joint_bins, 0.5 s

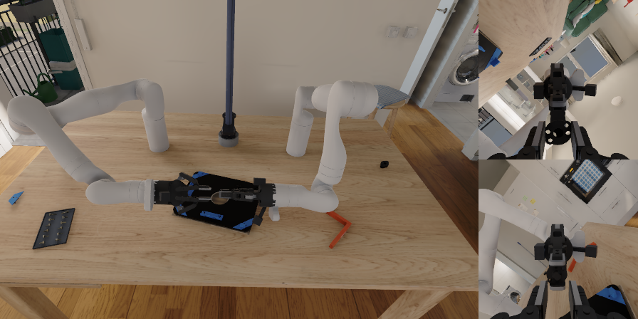R joints -38 82 -54 102 -47 46 96, 510 -64 168, 0 100 0, 64 0 -77, 23. L joints 0 64 -2 104 -91 89 28, 508 12 168, 1 -100 1, 76 2 65, 27. Camera 1072 28 783, -77 2 -64, 0 100 4

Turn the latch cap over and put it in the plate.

133 131 122 132 122 116 134 68 128 128 128 128 128 128 128 0
